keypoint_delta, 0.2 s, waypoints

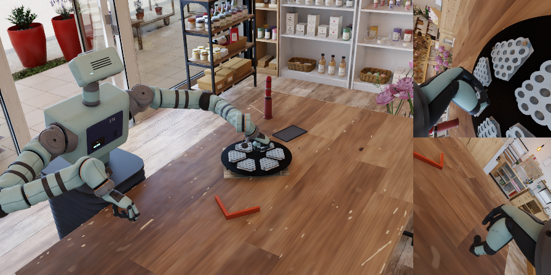R -313 860 1054, 0 100 0, 90 0 -44, 18, tips 14 18 91, 14 60 92, 5 36 62. L 170 954 1592, -12 92 38, -99 -8 -12, 0, tips 15 -34 90, 16 -45 91, 5 -37 57. Base. Camera 1007, -3 48 88, 100 7 0

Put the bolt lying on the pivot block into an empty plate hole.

R500500500496500502504500498t500500500m500500500 L500500493503495515503495513t500499499i500500499m500500499 B500500500
